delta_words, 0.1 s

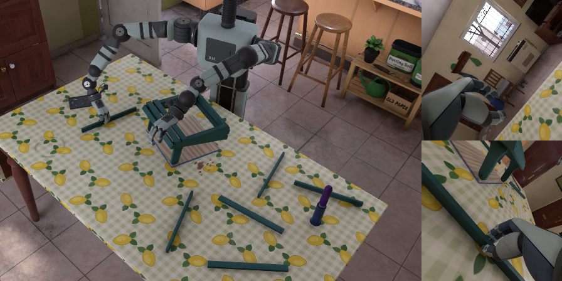R -440 1430 1625, 0 100 0, 62 0 -78, 5, tips 13 31 105, 20 49 105, 6 49 106, -8 36 47. L -132 1126 1175, -24 90 -36, 61 43 67, 30, tips 12 -18 105, 19 -60 106, 5 -61 105, -8 -34 55. Base. Camera 1449, 5 69 73, 100 -7 0

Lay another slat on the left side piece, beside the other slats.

R up 2 close 5t503523490i498490496m499488494r500499501 L up 2 away 1 open 1t500501500i501499500m500499500r500500500 B500500500
